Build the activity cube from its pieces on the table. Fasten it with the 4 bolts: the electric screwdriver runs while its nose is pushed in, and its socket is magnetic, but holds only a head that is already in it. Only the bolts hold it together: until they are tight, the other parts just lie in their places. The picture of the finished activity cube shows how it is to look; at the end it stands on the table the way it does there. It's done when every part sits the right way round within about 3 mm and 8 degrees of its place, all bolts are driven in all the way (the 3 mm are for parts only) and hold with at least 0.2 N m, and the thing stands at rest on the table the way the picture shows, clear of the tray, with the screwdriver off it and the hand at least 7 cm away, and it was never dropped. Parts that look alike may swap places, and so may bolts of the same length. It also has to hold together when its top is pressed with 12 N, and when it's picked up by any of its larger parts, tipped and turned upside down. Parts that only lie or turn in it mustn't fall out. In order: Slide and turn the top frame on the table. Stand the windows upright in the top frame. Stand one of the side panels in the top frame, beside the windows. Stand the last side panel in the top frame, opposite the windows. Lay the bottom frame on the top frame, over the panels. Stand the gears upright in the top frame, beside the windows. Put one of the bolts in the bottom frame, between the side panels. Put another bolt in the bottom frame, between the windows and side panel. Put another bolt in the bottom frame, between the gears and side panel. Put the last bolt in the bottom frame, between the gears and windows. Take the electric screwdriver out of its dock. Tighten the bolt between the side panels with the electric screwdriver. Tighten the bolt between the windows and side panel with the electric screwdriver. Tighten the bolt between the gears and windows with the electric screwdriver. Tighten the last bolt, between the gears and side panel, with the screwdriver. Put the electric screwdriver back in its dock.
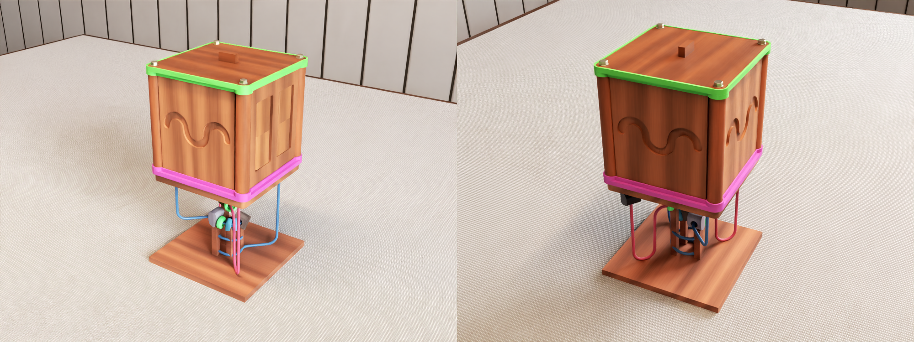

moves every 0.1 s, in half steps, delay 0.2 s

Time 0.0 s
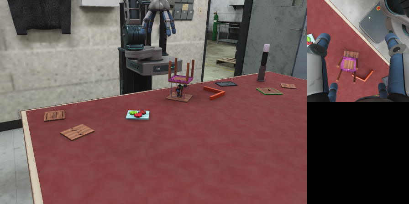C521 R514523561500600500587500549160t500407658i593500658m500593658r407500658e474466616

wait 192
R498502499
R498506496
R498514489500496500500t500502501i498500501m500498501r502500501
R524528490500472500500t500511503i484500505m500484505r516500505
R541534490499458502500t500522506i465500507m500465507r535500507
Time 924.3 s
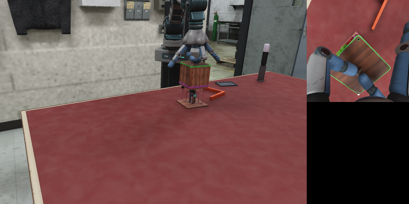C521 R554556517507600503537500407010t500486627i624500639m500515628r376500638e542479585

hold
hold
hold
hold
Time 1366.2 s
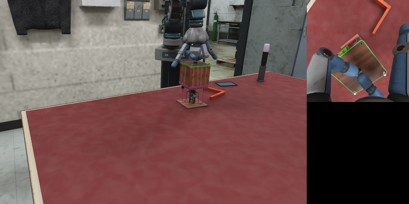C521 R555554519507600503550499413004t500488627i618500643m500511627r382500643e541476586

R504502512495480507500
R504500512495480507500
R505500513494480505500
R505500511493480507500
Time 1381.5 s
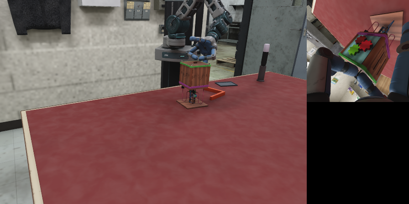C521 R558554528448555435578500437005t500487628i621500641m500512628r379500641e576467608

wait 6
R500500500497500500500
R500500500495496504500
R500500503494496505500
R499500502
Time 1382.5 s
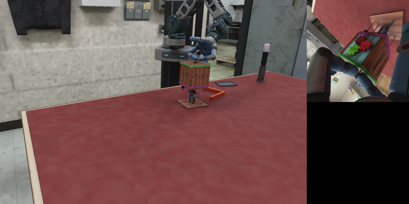C521 R558554527448554434578500438005t500487628i621500641m500512628r379500641e576467608

hold
Rt500501499
Ri499500501r501500501
hold
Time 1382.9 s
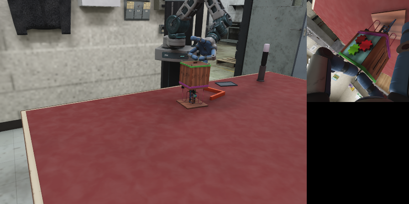C521 R558554528448552432579500439005t500487628i621500641m500512628r379500641e577468608

hold
Ri499500501
hold
hold
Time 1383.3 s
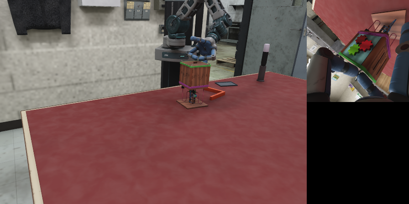C521 R558554528448552432579500439004t500488627i620500641m500511628r380500641e577468608

hold
hold
hold
Rt500500501i504500496m500501500r496500496
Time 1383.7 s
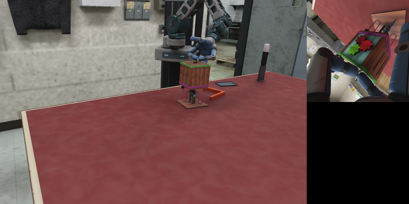C521 R558554528447552432579500439004t500488627i620500642m500511628r380500641e577468608

hold
Rr497500497
hold
hold
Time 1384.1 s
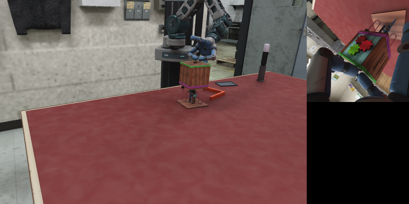C521 R558554528447552432579500439005t500488628i623500639m500512628r377500638e577468608

hold
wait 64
R502498501
R500500500
hold
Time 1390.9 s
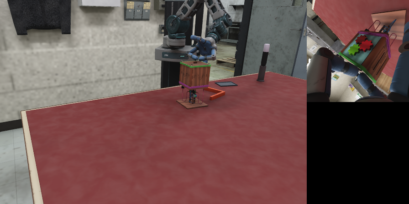C521 R558554528447552432579500439005t500488628i624500638m500512628r376500638e577468608

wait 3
Rt500499500m500501500
R500498500
hold
R498494499
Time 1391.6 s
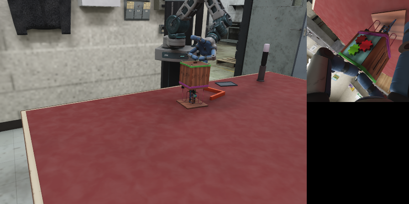C521 R558554528447552432579500439005t500488628i624500638m500512628r376500638e577468608

R498490499
R498486499501502498500
R500482500504504498500
R500476500509504494500
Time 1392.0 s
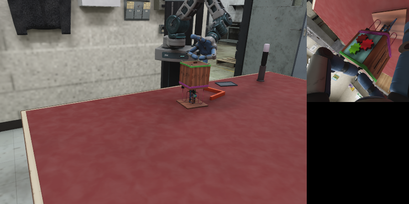C521 R558553527448552432579500439007t500487628i624500638m500513628r376500638e577467608

R498474499515504489500
R497476498527504480500
R498476496536502469500
R501480496543500464500
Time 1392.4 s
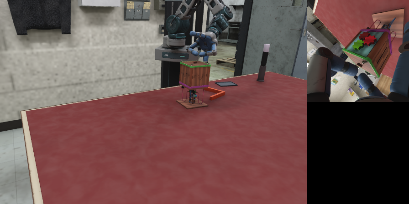C521 R558548527448558437577500436007t500487628i624500638m500513628r376500638e572464610

R501486496546500462500
R502496494548500460500
R500504493549500459500
R497512493545500461500
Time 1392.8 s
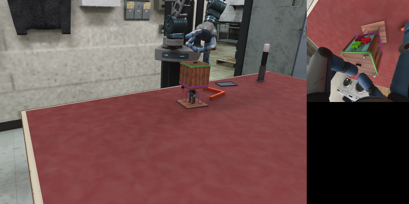C521 R558545527465584459576501435007t500487628i624500638m500513628r376500638e559459611

R496516492541500466500
R496516495532500471500
R497512498521500481500
R497508500512500489500
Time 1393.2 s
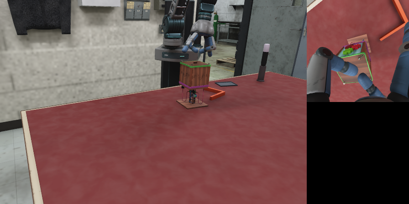C521 R559547527491599490576501435007t500487628i624500638m500513628r376500638e550464601

R499504502
hold
hold
hold
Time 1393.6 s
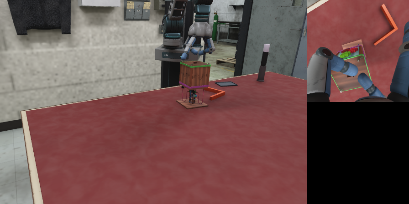C521 R559549527499600500576501436007t500487628i624500638m500513628r376500638e546467596

hold
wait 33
R500504503t500501500m500499500
R501508506500502500500
R503514510498506499500
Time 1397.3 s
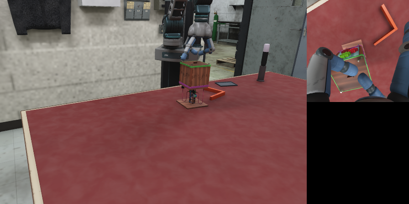C521 R559549527500600500576500435007t500487628i624500638m500513628r376500638e545467596

R504518512498508499500
R504518512500506500500
R504518512500506500500
R503518510
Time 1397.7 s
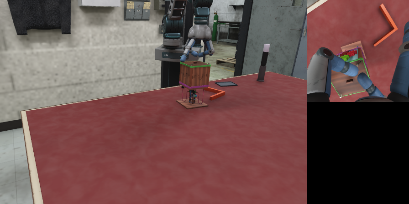C521 R560552529500600500574500433005t500488628i624500638m500512628r376500638e545466597

R501514506500502500500
R500510500
R500508500
R500506500
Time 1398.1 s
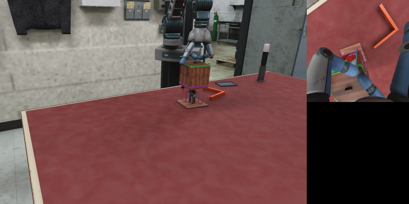C521 R560555531500600500572500431005t500488628i624500638m500512628r376500638e546466597

R500504500
hold
hold
hold
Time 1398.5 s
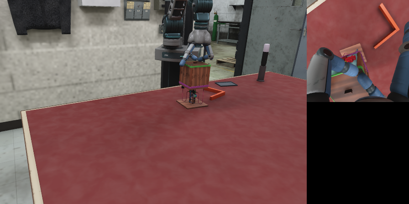C521 R560557531500600500572500431005t500488627i624500638m500512628r376500638e546466597

hold
hold
hold
hold
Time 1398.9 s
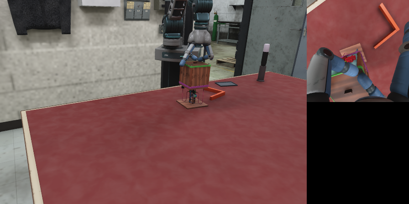C521 R560557531500600500572500431005t500488627i624500638m500512628r376500638e546466597

hold
hold
hold
hold
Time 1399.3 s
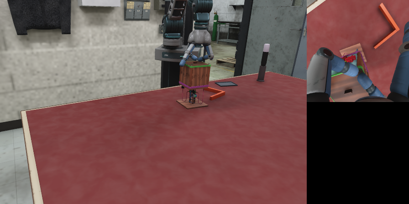C521 R560557531500600500572500431005t500488627i624500638m500512628r376500638e546466597

hold
Rt500499500
hold
hold
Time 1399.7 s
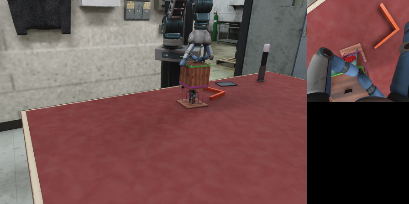C521 R560557531500600500572500431005t500488627i624500638m500512628r376500638e546466597

hold
hold
hold
hold
